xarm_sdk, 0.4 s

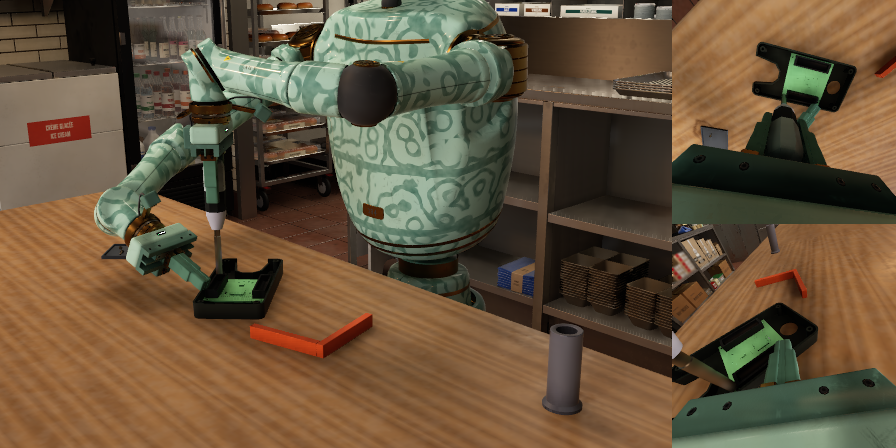R 566 28 798, -23 87 -44, 97 26 0, 0. L 501 -15 928, 0 -1 -100, 71 71 -1, 33. Base. Camera 1209 1150 1266, -61 -74 -28, -76 64 -2
right.set_servo_cartesian([565.5, 28.1, 798.3, -179.9, -64.0, 104.9])
right.set_gripper_position(0)
left.set_servo_cartesian([501.1, -15.1, 928.2, -179.7, 0.3, 134.9])
left.set_gripper_position(258)
base.move(0.0, 0.0, 0.0)

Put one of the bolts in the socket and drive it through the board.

right.set_servo_cartesian([566.6, 26.2, 792.9, -180.0, -63.0, 104.9])
right.set_gripper_position(1)
left.set_servo_cartesian([503.4, -16.9, 927.5, -180.3, 0.0, 135.0])
left.set_gripper_position(181)
base.move(0.0, -0.1, 0.0)
